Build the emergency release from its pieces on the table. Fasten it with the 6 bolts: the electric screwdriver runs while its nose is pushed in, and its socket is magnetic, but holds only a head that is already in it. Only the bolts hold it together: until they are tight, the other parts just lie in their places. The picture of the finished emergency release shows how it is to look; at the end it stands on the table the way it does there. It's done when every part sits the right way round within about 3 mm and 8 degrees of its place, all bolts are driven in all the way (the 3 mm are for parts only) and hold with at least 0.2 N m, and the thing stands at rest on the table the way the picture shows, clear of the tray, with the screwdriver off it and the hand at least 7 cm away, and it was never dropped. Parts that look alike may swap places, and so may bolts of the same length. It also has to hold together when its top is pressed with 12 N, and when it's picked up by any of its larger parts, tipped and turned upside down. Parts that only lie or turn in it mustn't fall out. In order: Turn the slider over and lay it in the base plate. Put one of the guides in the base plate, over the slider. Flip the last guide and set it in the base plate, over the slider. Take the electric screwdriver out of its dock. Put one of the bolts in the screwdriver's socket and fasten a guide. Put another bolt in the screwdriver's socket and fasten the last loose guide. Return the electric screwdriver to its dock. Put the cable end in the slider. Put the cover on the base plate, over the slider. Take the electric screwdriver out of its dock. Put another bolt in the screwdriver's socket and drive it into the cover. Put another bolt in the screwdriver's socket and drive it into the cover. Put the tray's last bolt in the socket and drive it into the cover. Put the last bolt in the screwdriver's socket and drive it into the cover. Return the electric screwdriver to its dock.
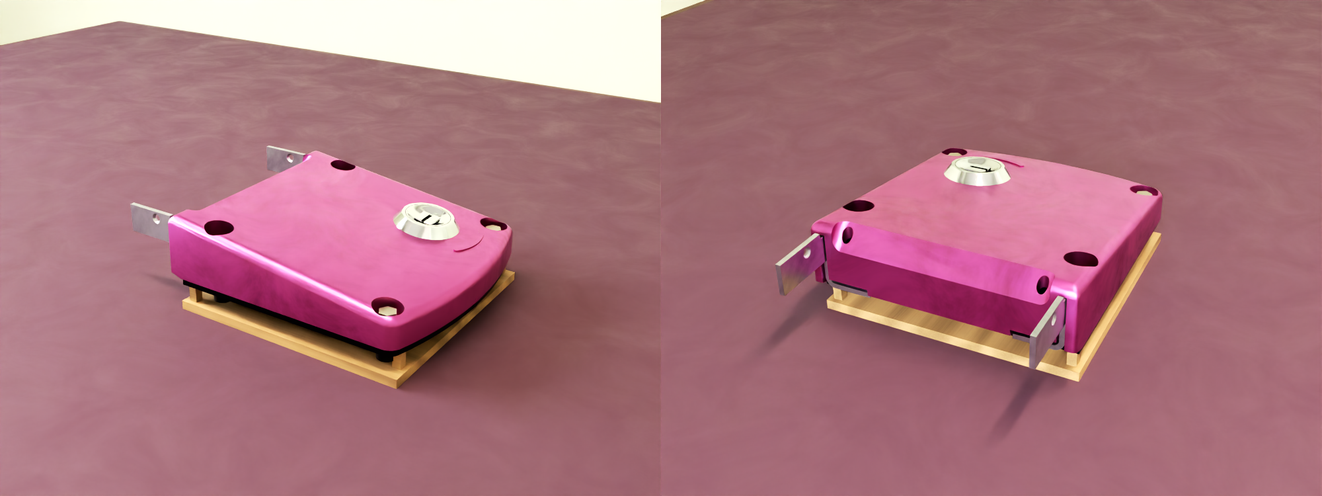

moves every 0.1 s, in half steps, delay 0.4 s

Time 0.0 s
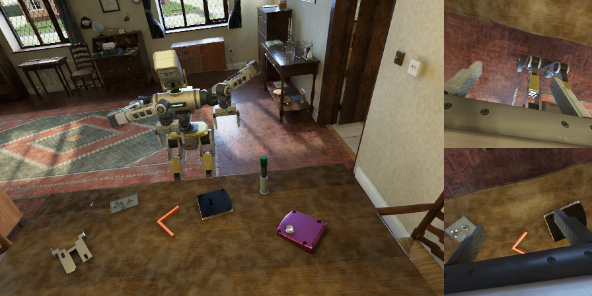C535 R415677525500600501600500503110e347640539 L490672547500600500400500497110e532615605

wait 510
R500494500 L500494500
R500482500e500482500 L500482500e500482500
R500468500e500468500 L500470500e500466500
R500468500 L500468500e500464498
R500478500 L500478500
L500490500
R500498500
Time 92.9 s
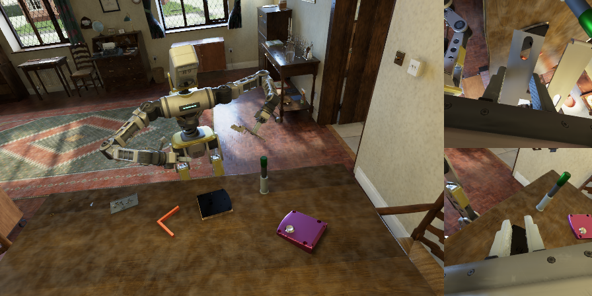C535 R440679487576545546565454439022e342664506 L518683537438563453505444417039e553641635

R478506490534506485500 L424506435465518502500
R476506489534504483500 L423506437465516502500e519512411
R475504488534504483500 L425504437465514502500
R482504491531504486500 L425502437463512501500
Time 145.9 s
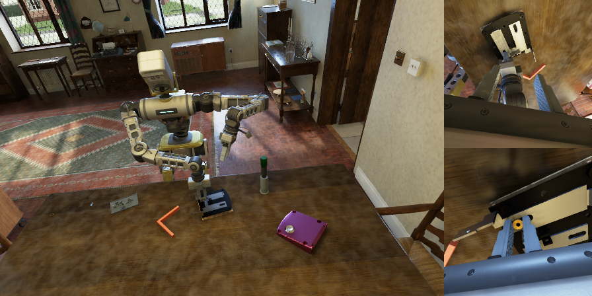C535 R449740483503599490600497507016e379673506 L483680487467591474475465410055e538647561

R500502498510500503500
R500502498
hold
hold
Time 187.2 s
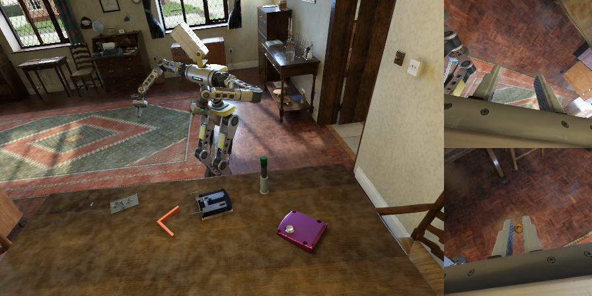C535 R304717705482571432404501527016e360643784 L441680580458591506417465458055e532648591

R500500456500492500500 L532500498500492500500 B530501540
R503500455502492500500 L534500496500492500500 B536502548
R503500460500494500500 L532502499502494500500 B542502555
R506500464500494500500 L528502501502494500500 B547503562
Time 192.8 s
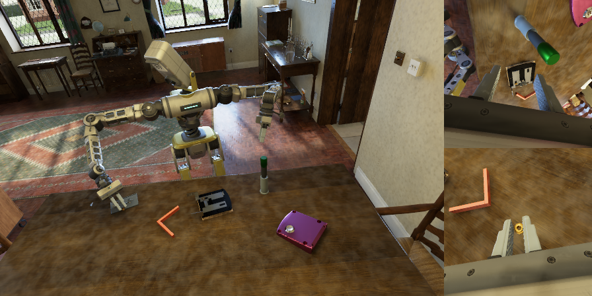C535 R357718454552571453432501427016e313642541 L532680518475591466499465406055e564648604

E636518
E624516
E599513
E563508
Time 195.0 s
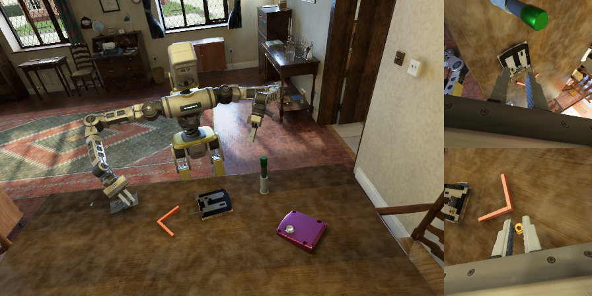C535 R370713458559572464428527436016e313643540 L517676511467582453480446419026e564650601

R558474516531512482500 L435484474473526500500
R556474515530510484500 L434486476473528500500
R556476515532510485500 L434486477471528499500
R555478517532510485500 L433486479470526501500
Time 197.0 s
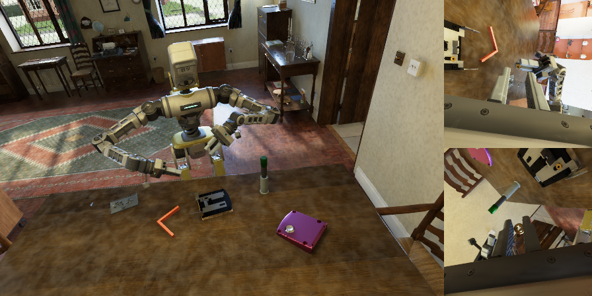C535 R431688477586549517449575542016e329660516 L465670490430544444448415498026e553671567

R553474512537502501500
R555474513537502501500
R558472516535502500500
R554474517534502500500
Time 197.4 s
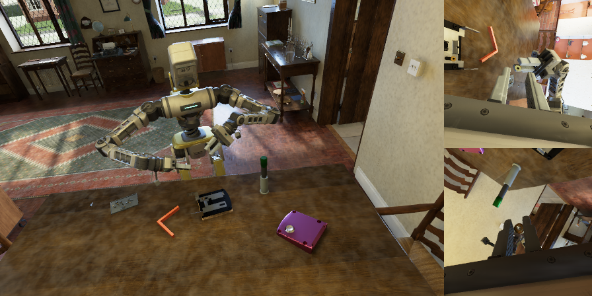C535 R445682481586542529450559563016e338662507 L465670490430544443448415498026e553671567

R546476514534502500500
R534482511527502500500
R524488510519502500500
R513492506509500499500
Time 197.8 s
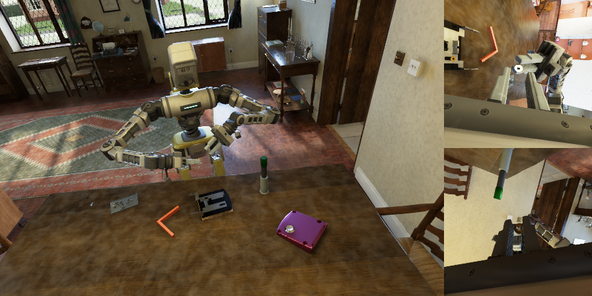C535 R457676484586533538451539578016e348663501 L465670490430544443448415498026e553671567

hold
R500500500500500500500
hold
R500500500
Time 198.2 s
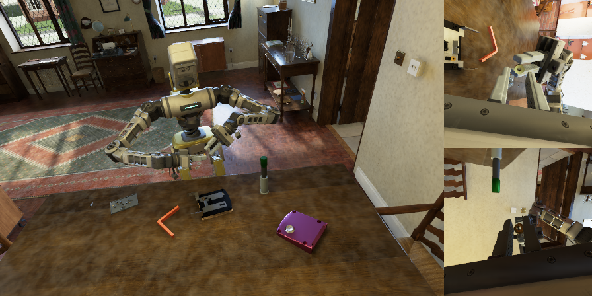C535 R462674486587527542451527583016e352664499 L465670490430544443448415498026e553671567

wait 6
L495500496501498498500
L489502488501498496500
L488504486501498496500
L491504489501498498500
L494504494
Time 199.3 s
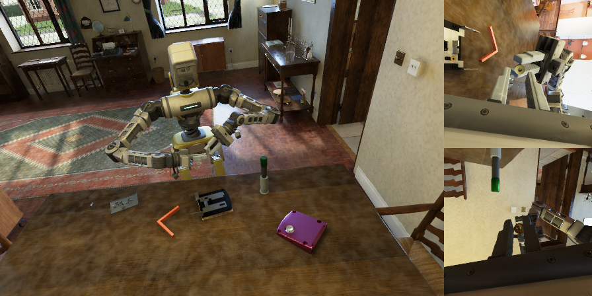C535 R462673486587527542451527583016e352664499 L465670490430544443448415498026e553671566

L495504494
hold
hold
hold
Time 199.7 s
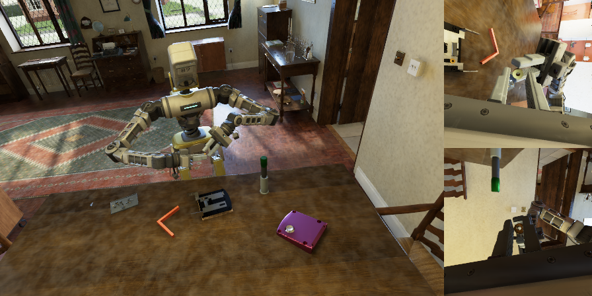C535 R462674486587527542451527583016e352664499 L463671487432546443446416497026e551671563

hold
hold
L500500500500500500474
hold
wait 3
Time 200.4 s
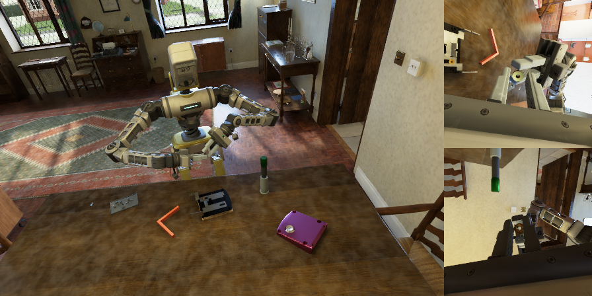C535 R462673486587527542451527583016e352664499 L462671487432546443446416497026e551672562

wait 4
R500500500500500500514
R500500500500500500508
hold
hold
hold
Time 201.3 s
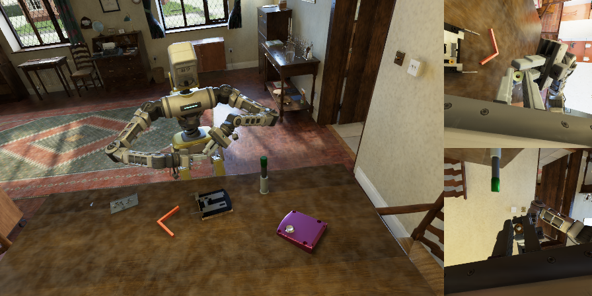C535 R462673486587527542451527583021e352664499 L462671487432546443446416497016e551672562

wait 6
R489496495 L506498506
R474492488 L513496512501500498500
R460488481498498499500 L515510507505504491500
R449488476494498500500 L510532495508510481500
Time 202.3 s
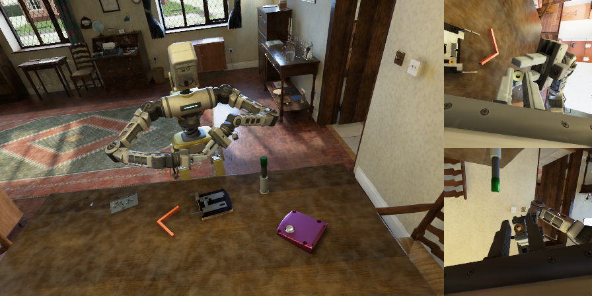C535 R462673486587527542451527583024e352664499 L462671487432546443446416497016e551672562

R450494480483496501500 L505550485510514476500
R457500489472494502500 L503558482513514473500
R464504495466492502500 L505562483513514471500
R467506498464490501500 L510562482514516469500
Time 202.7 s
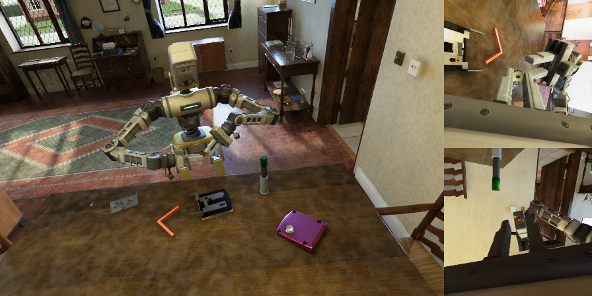C535 R455671482586528542451529582024e348662501 L465674488433552446441420496016e552670563

R469506499464490501500 L510562482514516469500
R470506497466492502500 L510560482511516470500
R470504497466492502500 L510562482511514470500
R470504497464490501500 L512562481513514471500
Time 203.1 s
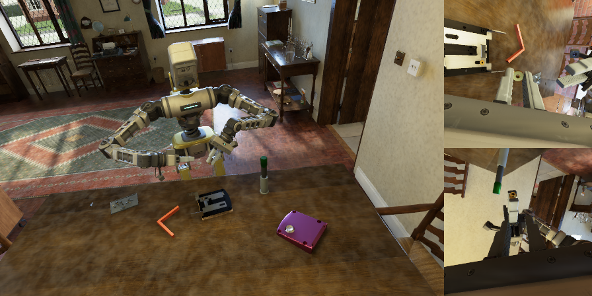C535 R447672481584537539447544572024e344660502 L466685484440568457427432496016e549669557

R468504496464490501500 L512562483514514469500
R468504496466488502500 L511560485512516468500
R468504496468488503500 L509560484511516470500
R470506497467488505500 L510558482511514470500
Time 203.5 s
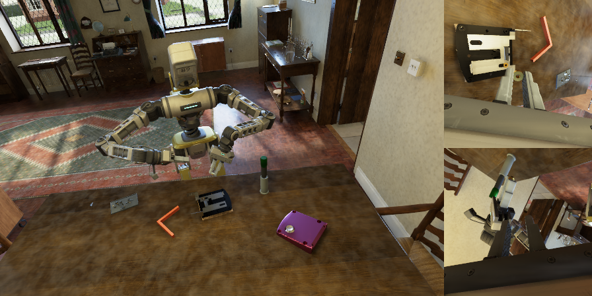C535 R439673480581549533441562552024e338657506 L468701480454585473412453501016e541667547

R467508498467486505500 L508560480511514470500
R465506498467484506500 L506560479513514471500
R463506497469484507500 L508558480513514471500
R464504495469484507500 L511554478511516470500
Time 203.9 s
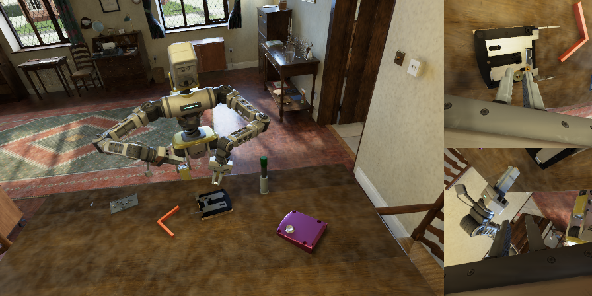C535 R433674480577558526436571529024e334655509 L470714476473595486404473508016e533666539

R466504496469482507500 L508558481509512478500
R468502494469482507500 L505564489505508485500
R468504496469482507500 L504558495
R467504498470482510500 L501540498
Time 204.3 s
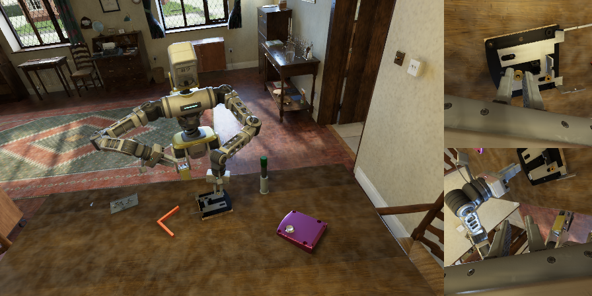C535 R426675479572566520432573507024e331653512 L472725472490599496402491516016e523665532

R465504498470482510500 L498520499500500500500
R466504496472480510500 L500508500
R464506495472480510500
R466506496474480511500 L500500500
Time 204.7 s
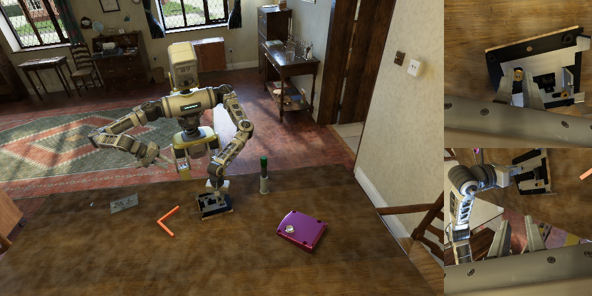C535 R418676478565575512428566477024e327651516 L473738470500600500402500521016e512669529

R465506498473478513500
R466506496475478513500
R466504496475478513500
R466504494475476513500
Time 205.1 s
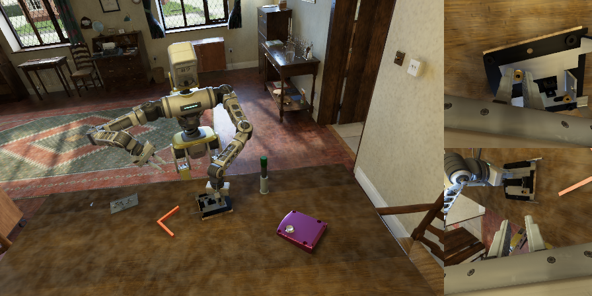C535 R411677477559580505429555456024e324650519 L473739470500600500402500521016e512669529

R466504494474476515500
R468506496474478515500
R469504499477480514500
R471502499479480512500
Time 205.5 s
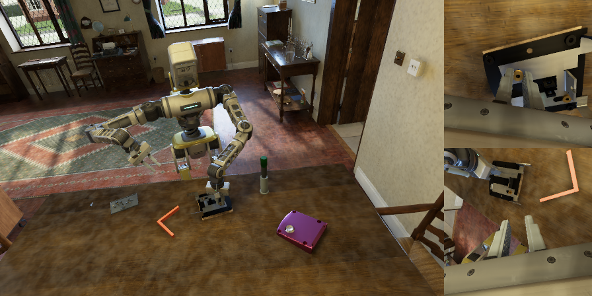C535 R403678476550587497435536433024e321648523 L473739470500600500402500521016e512669529

R477502499484484510500
R484502497490490505500
R492502498495496503500
R498500499497498501500
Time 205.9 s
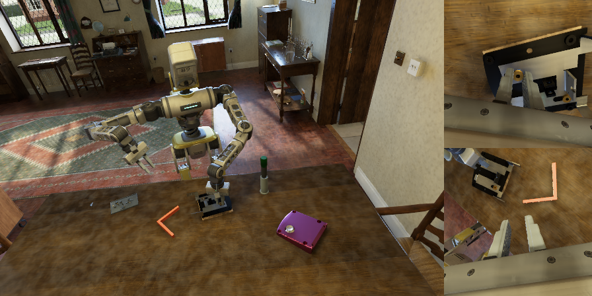C535 R397679476543590490443518420024e320647526 L473739470500600500402500521016e512669529

R500500500
hold
hold
hold
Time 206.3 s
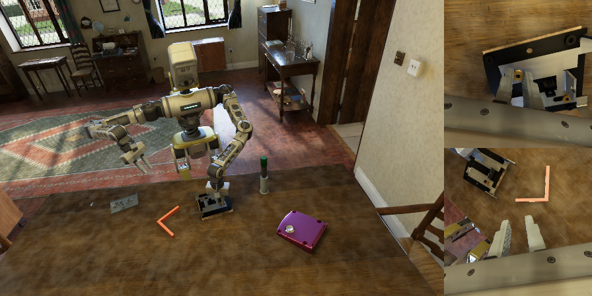C535 R394679475540591486447510416024e318646528 L473739470500600500402500521016e512669529

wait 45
L499502502506500502500
L499504504514500502500
L497504501518500503500
L498504499516500503500
L500504500
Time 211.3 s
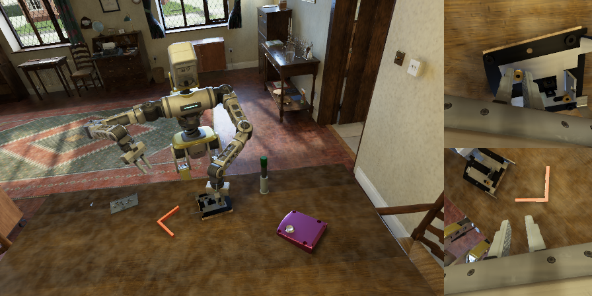C535 R394679475540591486448510415024e318646528 L473739470500600500402500521016e512669529

L501504503502500501500
L501504503
L500504500
L501502498
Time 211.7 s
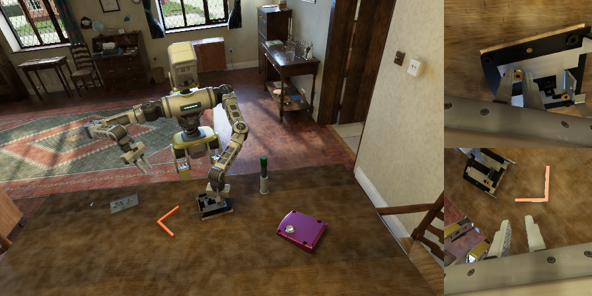C535 R394679475540591486448510415024e318646528 L473740470498599512402495521016e504669527

L501500498496500499500
L501500498490500497500
L502500501487500496500
L502502501486500498500
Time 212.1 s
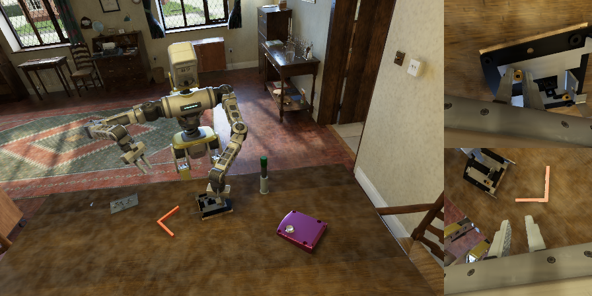C535 R394679475540591486448510415024e318646528 L473740470497599512402495521016e504670527

L499502502488500498500
L499502502
L499502502498500499500
hold
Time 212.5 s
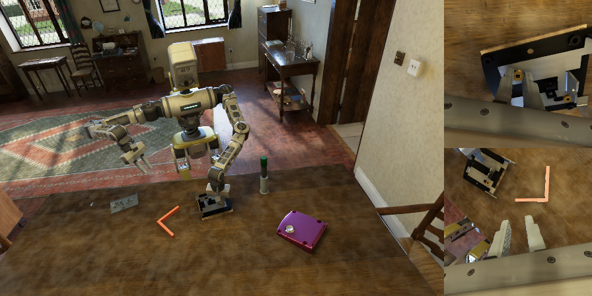C535 R394679475540591486448510415024e318646528 L473740470499600506402498521016e508670528

hold
hold
hold
hold
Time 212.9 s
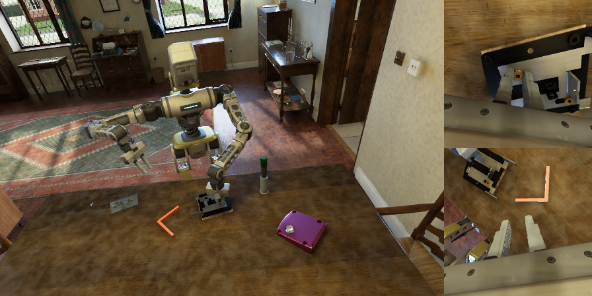C535 R394679475540591486448510415024e318646528 L473741470500600500402500521016e511670529

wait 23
L500500500500500500515
L500500500500500500506
hold
hold
hold
hold
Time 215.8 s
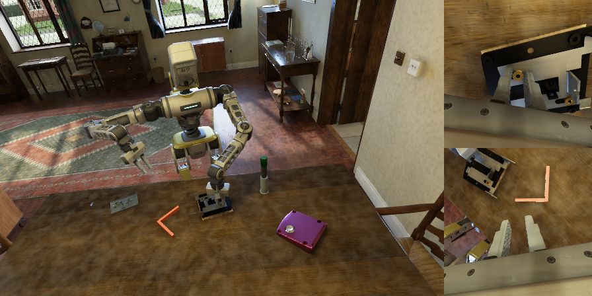C535 R394679475540591486448510415024e318646528 L473741471500600501402500521032e511670529

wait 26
L500488500
L502472501500500500533
L504448499
L506430500500498500500
L513416506500496500500
L522408511500494500500
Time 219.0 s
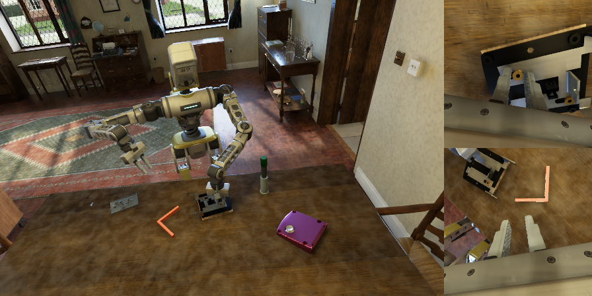C535 R394679475540591486448510415024e318646528 L473739471500600501402500521024e512669529

L527406513500492500500
L527406513502492501500
L529406513502494501500
L532406512500494500500
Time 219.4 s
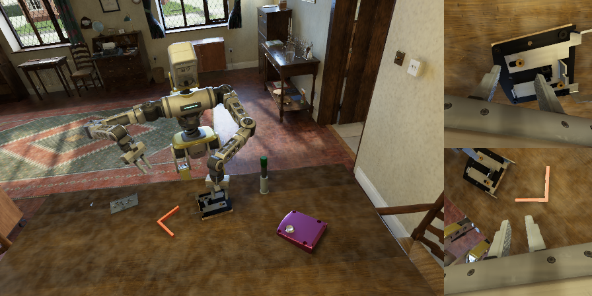C535 R394679475540591486448510415024e318646528 L475723471500600500402500519055e519661529

L534406513500492500500
L536404511503492499500
L534406513503492499500
L531412516500492500500e521444515
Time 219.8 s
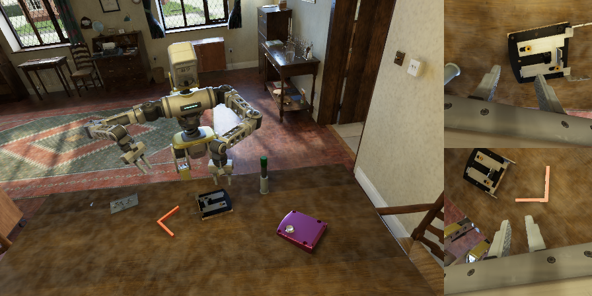C535 R394679475540591486448510415024e318646528 L482703474500600500401500514055e527651531

Re499498502 L538426520500490500500e528438523
L552440522500486500500
L566460524500484500500e541470536
L576482526502482501500e545472545
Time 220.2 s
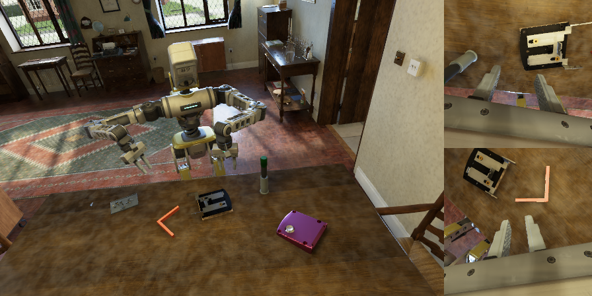C535 R394679475540591486448510415024e318646529 L488685476500600500400500508055e530644533

L583498530502478501500
L589512536500478500500
L591526537501478498500
L586536533501478498500
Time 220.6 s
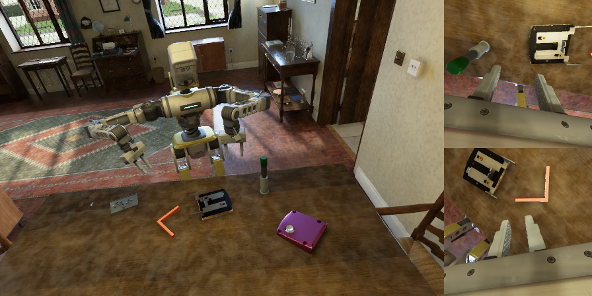C535 R394679475540591486448510415024e318646528 L501671482500600500400500497055e540632542

L577540528500480500500
L570542526500484500500e531514547
L545538518500490500500
L517532507
